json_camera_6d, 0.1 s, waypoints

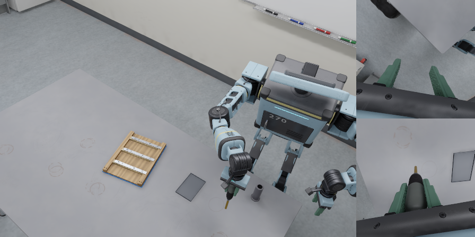R 232 318 1437, -6 71 70, -88 -37 30, 31. L 636 407 1512, -7 71 70, 14 -69 71, 60. Base. Camera 2212, 7 -71 -70
{"right": {"position": [0.232, 0.318, 1.437], "rotation": [-0.470, 0.600, -0.648, -0.881, -0.368, 0.298], "gripper": 0.031}, "left": {"position": [0.636, 0.407, 1.512], "rotation": [-0.988, -0.148, 0.053, 0.141, -0.687, 0.713], "gripper": 0.060}, "base": [0.000, 0.000, 0.000]}

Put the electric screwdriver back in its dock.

{"right": {"position": [0.273, 0.289, 1.445], "rotation": [-0.464, 0.601, -0.651, -0.884, -0.363, 0.295], "gripper": 0.000}, "left": {"position": [0.668, 0.382, 1.477], "rotation": [-0.986, -0.160, 0.048, 0.147, -0.692, 0.707], "gripper": 0.060}, "base": [0.000, 0.000, 0.000]}
